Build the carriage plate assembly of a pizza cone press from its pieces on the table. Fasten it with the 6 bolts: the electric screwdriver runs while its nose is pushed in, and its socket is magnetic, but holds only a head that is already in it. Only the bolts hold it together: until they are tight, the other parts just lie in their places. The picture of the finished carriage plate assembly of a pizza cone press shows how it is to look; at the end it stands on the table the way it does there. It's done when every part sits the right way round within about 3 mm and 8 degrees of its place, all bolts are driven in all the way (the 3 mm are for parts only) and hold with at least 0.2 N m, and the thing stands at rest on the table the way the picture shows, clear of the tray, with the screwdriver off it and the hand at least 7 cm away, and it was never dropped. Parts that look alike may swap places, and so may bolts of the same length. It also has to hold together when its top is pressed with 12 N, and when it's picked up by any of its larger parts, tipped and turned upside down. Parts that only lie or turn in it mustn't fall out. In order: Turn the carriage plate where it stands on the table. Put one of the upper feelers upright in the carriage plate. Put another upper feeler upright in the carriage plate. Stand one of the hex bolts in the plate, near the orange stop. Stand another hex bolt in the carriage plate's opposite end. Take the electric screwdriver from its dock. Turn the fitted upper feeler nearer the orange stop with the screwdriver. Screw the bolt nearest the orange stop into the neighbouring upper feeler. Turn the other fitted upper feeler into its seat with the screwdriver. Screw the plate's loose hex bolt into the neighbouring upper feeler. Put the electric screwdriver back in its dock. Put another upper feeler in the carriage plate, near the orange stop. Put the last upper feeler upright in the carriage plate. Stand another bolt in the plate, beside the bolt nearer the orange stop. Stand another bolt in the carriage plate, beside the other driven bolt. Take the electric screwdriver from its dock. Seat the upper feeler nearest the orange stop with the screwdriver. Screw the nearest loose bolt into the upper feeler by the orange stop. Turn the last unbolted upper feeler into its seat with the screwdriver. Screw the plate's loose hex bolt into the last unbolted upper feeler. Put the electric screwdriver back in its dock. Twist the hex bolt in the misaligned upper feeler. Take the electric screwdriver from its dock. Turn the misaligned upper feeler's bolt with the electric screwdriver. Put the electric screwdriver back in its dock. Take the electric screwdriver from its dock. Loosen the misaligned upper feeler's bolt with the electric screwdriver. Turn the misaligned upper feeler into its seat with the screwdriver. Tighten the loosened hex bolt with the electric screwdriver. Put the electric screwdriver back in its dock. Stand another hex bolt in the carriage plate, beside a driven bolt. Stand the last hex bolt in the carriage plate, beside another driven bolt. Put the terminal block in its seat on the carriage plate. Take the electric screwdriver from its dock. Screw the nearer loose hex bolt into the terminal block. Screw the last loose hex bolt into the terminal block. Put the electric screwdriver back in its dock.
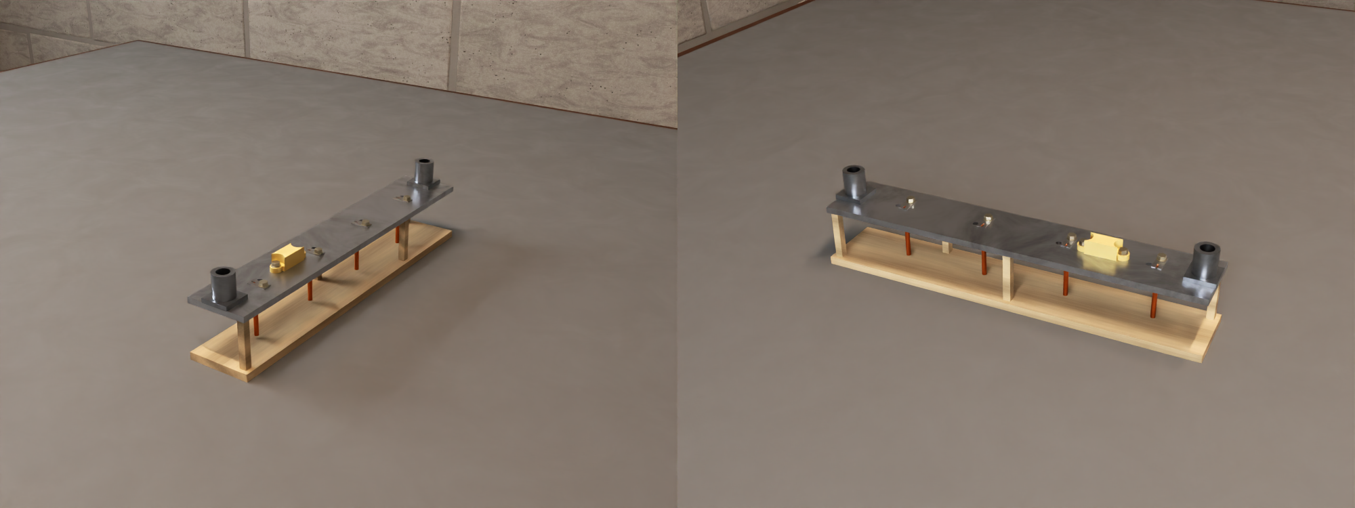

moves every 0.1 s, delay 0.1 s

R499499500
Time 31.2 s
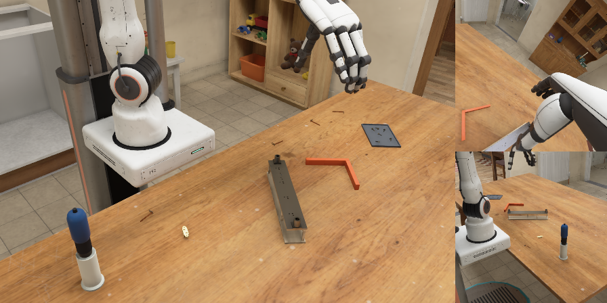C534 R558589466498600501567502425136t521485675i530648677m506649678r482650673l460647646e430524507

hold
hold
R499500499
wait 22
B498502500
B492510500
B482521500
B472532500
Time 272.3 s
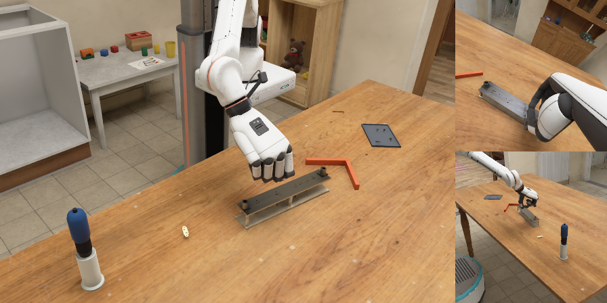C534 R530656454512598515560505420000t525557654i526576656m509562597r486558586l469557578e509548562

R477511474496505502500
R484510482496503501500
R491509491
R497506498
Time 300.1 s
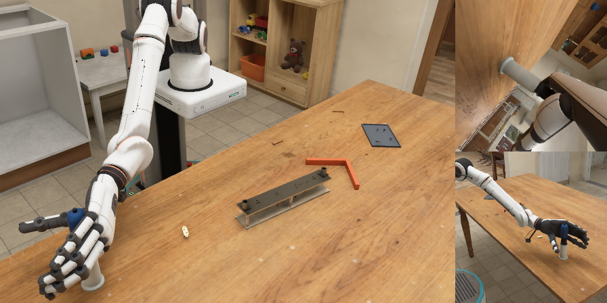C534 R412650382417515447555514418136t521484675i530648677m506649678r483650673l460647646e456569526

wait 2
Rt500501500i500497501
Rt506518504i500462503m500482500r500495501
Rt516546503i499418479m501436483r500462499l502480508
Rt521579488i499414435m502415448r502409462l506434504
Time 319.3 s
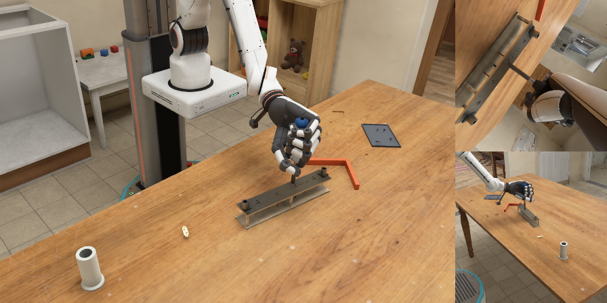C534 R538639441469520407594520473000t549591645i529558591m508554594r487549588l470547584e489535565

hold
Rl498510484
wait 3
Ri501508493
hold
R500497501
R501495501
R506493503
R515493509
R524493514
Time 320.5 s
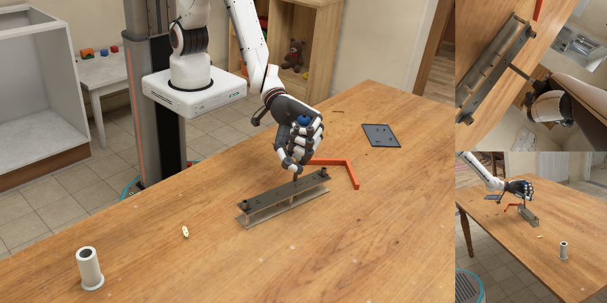C534 R540637442469520407594520473000t549591645i529558591m508554594r487549588l470547584e489534566

R529491517
R527491516
R521494513
R513498508
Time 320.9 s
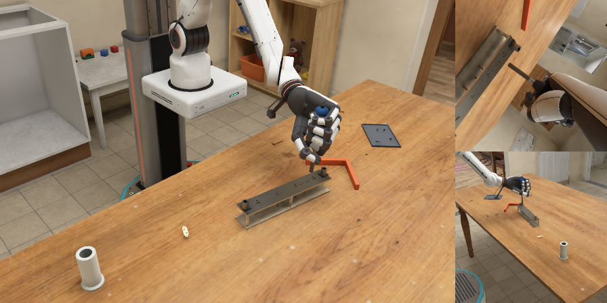C534 R552634449469520407594521473000t549591645i529558591m508554594r487549588l470547584e493534570

R505501504
R500502501
hold
hold
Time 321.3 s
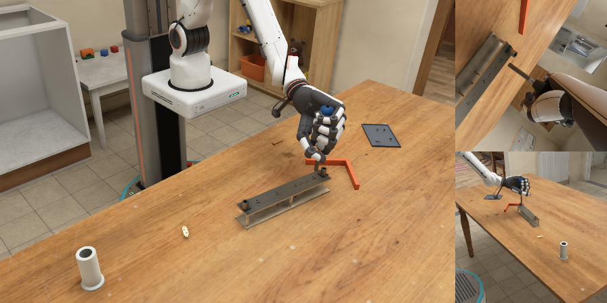C534 R554635450469520407594521473000t549591645i529558591m508554594r487549588l470547584e494534570

R499499501
hold
hold
Ri500508493
Rm500510489
hold
Rl499510484
Rm499510490
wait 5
Rl498510484
hold
hold
hold
Rr498508490
hold
hold
hold
hold
R499501500m499511491
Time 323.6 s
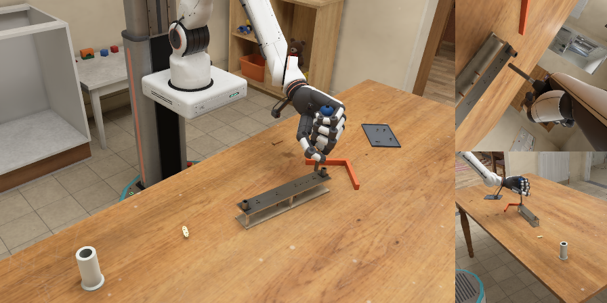C534 R554635450469520407594520473000t549591645i529558591m508554593r486549588l470547584e494534570

R499505499
R499507498500500500500
R500507499
R500506500
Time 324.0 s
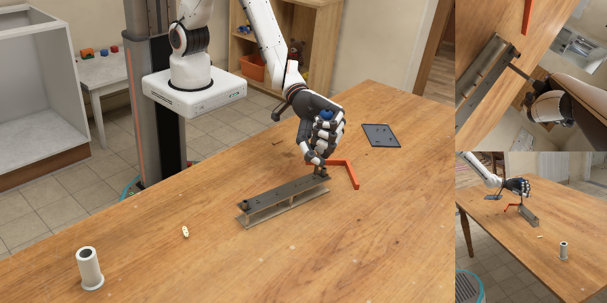C534 R554638449469519407594521473000t549591645i529558591m508554594r486549588l470547584e496535569

R499504500
hold
hold
Rm499510490
hold
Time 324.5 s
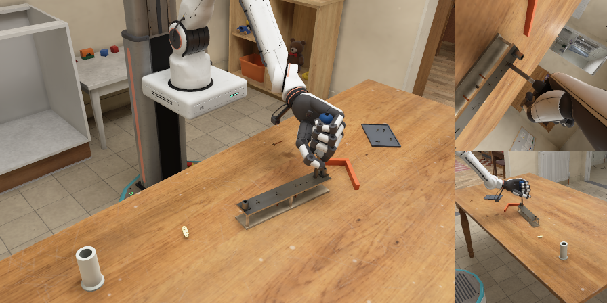C534 R554640449469519407594521473000t549591645i529558591m508554594r486549588l470547584e497537567

hold
R499499501
R499499502
Ri499508493
R500498502
hold
Rr499508490
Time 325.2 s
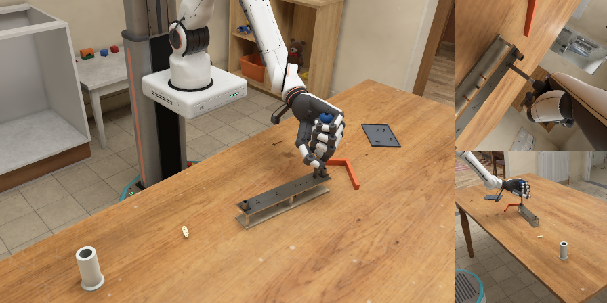C534 R554640450469519407594521473000t549591645i529558591m508554594r486549588l470547584e497536567

hold
R499499500i500508493
R498501500
R498503500
R498504499
R498505499i501508493
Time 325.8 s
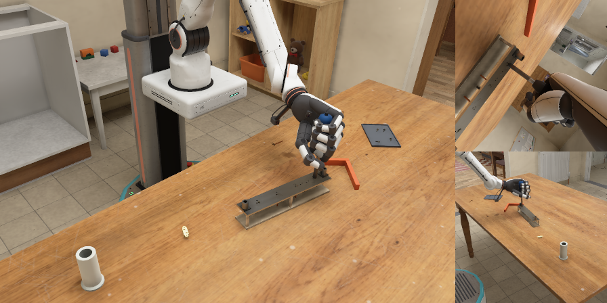C534 R554640449469519407594520473000t549591645i528558591m508554594r487549588l470547584e497537567

hold
hold
R498501500
R498502500
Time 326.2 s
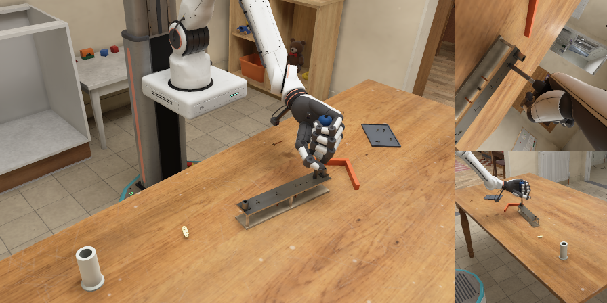C534 R554641449469521407594520474000t549591645i529558591m508554594r487549588l470547584e497537566

R498503500
R498503500
hold
R498503501
hold
R498503502
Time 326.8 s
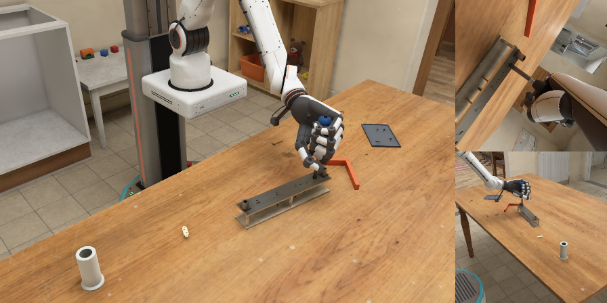C534 R554642449470521407594520474000t549591645i529558591m508554594r487549588l470547584e497537566

R499503502
R499504501
hold
hold
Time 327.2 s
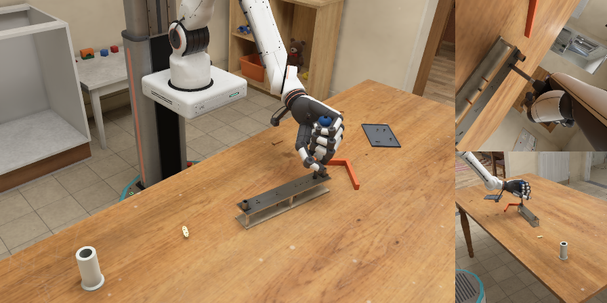C534 R554642449470521407594520474000t549591645i529558591m508554594r487549588l470547584e497537566

hold
R498503500
hold
R498504501
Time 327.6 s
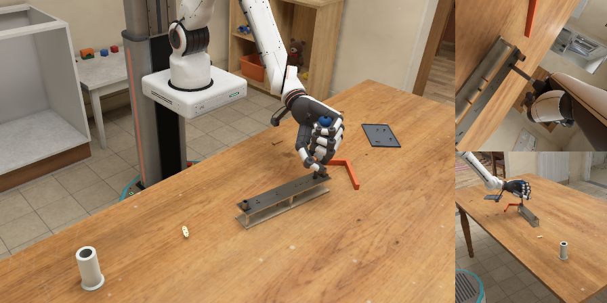C534 R554642449470521407594520474000t549591645i529558591m508554594r487549588l470547584e497537566

hold
hold
hold
hold
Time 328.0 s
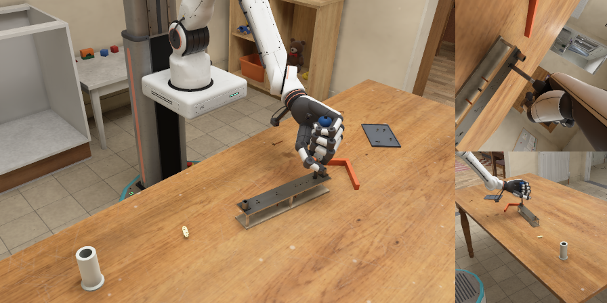C534 R554642449470521407594520474000t549591645i529558591m508554594r487549588l470547584e497537566

hold
hold
hold
hold
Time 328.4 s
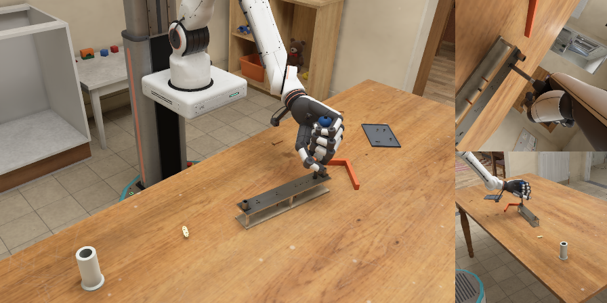C534 R554642449470521407594520474000t549591645i529558591m508554594r487549588l470547584e497537566

R498503502
R499502502
R499501502
R499499501
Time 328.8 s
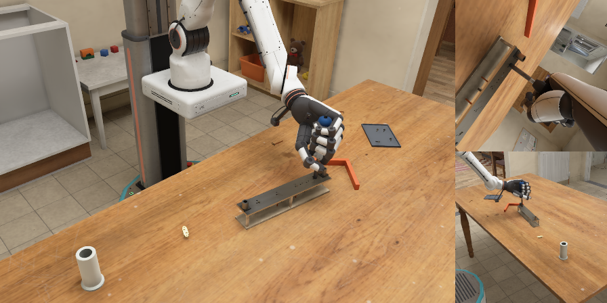C534 R554642449470521407594520474000t549591645i529558591m508554594r487549588l470547584e497537566

R498498501
R498497501
R498495501r498508490
R498492501
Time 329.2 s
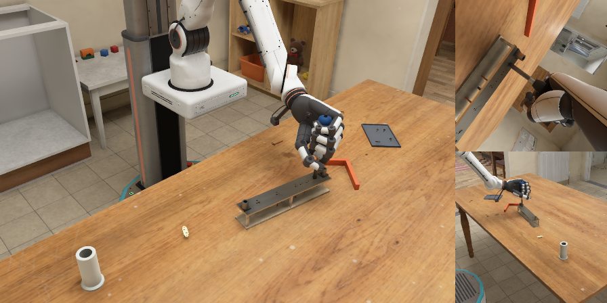C534 R554641449469520407594520473000t549591645i529558591m508554593r487549588l470547584e497537567

R498490501
R499487501
R499487501
R499490501i500508492
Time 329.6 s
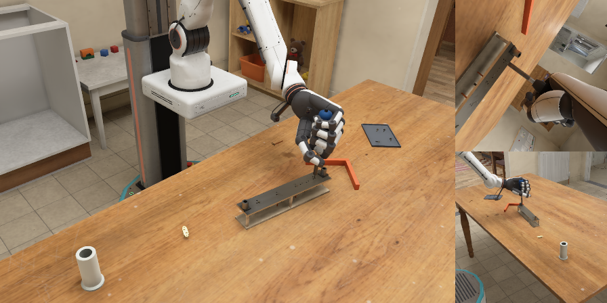C534 R554636449469519407594520473000t549591645i529558591m508554593r486549587l470547584e495535568

R499494500
R499496500
hold
hold
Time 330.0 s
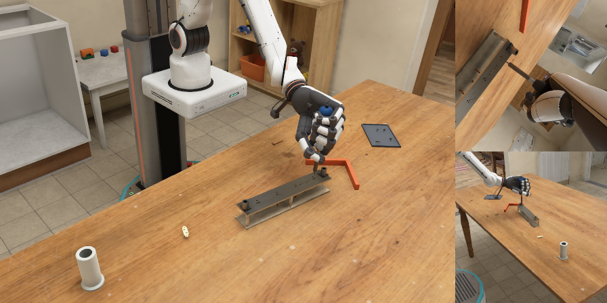C534 R554634449469519407594521473000t549591645i529558591m508554593r486549587l470547584e494534570

hold
hold
Ri500508493
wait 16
Rr499509491
hold
hold
hold
hold
hold
hold
hold
hold
Rr498508490
R498497500
R497495499
R489494496
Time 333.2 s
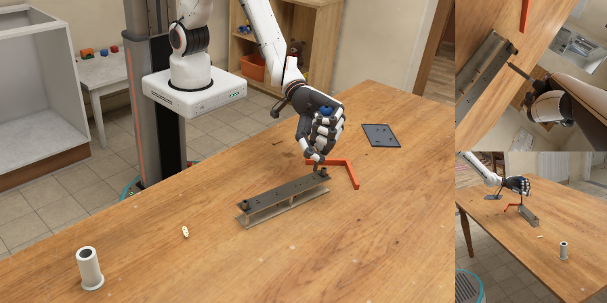C534 R554634449469519407594521473000t549591645i529558591m508554593r487549588l470547584e494534570

R477495490500500499500
R470496486
R471498486m499511491
R480500491
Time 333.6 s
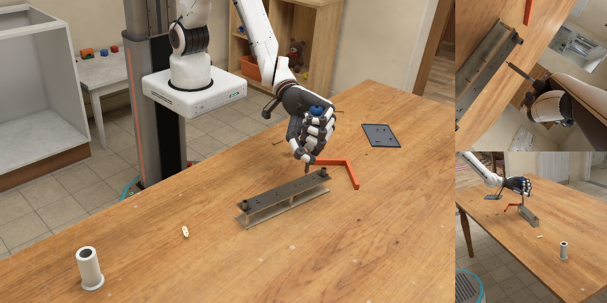C534 R545633445469519407594520473000t549591645i529558591m508554593r486549588l470547584e490533569

R491503496
R498503500500501500500
R500501501
hold
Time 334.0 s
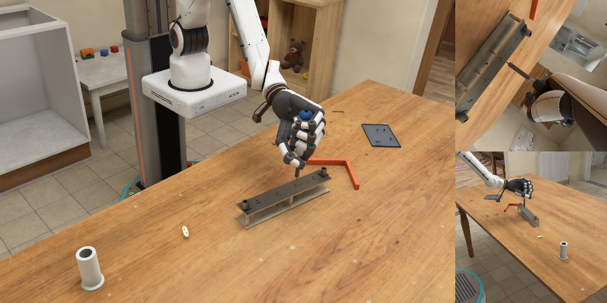C534 R540634442469518407594520473000t549591645i529558591m508554594r486549588l470547584e489534568

hold
hold
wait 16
R498498502500500499500
R497498504498500497500
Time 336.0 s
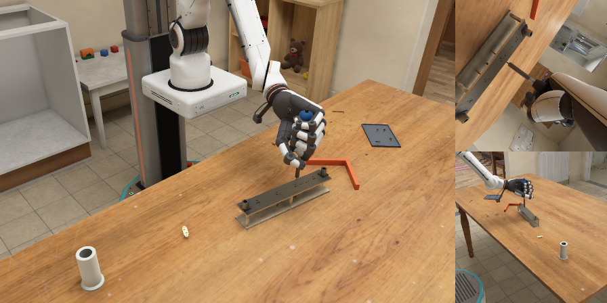C534 R540634442469518407594520472000t549591645i529558591m508554594r486549588l470547584e489534568

R494499507494500495500
R492499511491500494500m500510490
R490500514489501492500
R489501515488501492500
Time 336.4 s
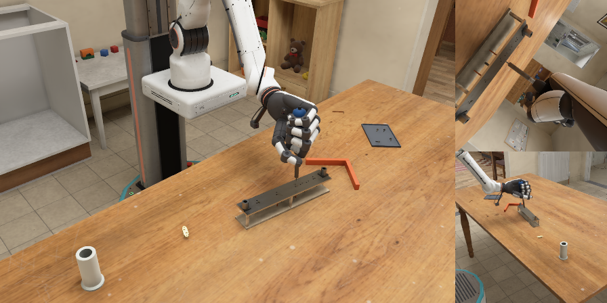C534 R538633446470510405595509471000t549591645i529558591m508554593r486549587l470547584e489534567

R489503515487501492500
R489503515487501492500
R492504511491501495500
R496504504
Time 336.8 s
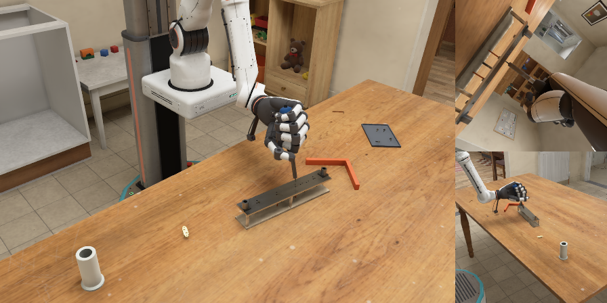C534 R533634452470497404595492471000t549591645i529558591m508554593r486549587l470547584e493539561

R499502500
R500501499m499511491
R499500500500501500500
hold
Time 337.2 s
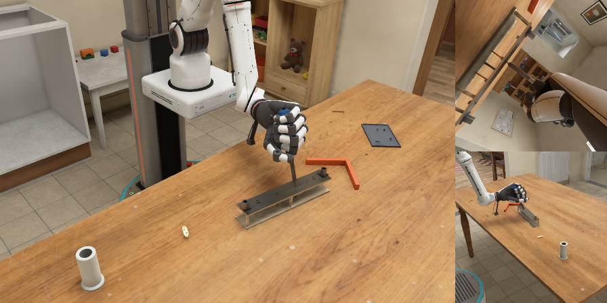C534 R533635452470495405595491470000t549591645i529558591m508554593r486549587l470547584e495541558

R499499500
hold
hold
hold
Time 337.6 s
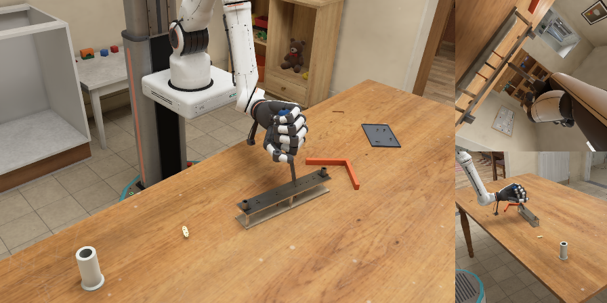C534 R533635452469495405595491470000t549591645i529558591m508554593r486549587l470547584e495541558

R500500501r499509491
R500500501500501500500
R500500500
R499500500500500499500
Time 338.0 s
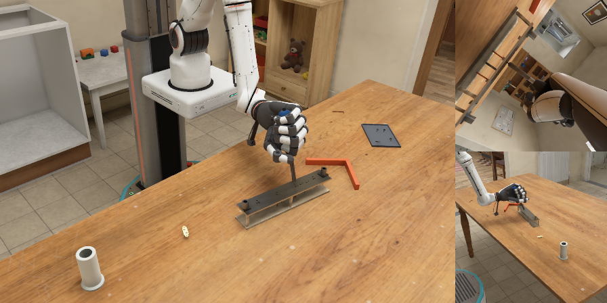C534 R533635452469494405595492469000t549591645i529558591m508554593r487549588l470547584e496542557

Rm499510491
hold
hold
hold
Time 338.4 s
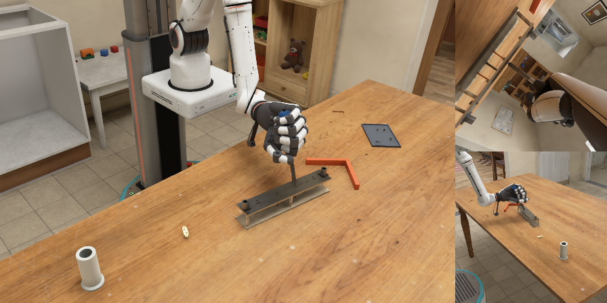C534 R533636452469494405595491470000t549591645i529558591m508554593r487549588l470547584e496542557

hold
hold
R499499501r498508491
R499500501501501499500
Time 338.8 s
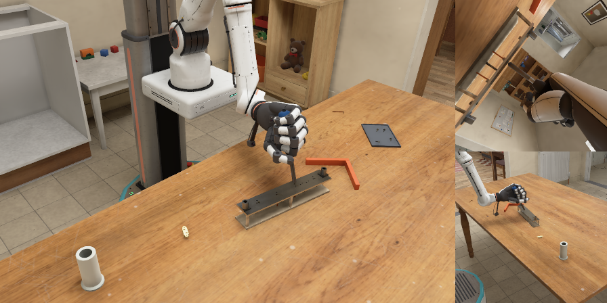C534 R533636452469494405595491469000t549591645i529558591m508554593r487549588l470547584e496542557

hold
hold
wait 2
Rl497510484
hold
